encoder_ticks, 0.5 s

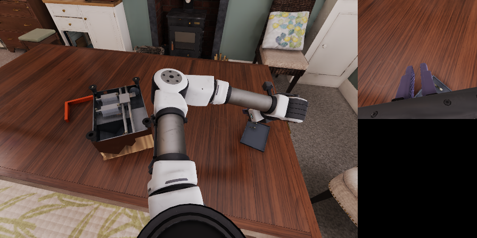R joints -23 97 99 109 129 97 -124, 788 -177 83, 64 30 -70, 54 -83 14, 13. Torso joints 550. Base. Head 11 48. Camera 248 15 579, 66 13 -74, 19 -98 0
1791,3147,3177,3293,3514,3151,637,13,550,0,0,2048,2171,2595

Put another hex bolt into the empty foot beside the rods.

2175,3201,3390,2880,3232,3301,343,13,529,0,0,2048,2171,2595
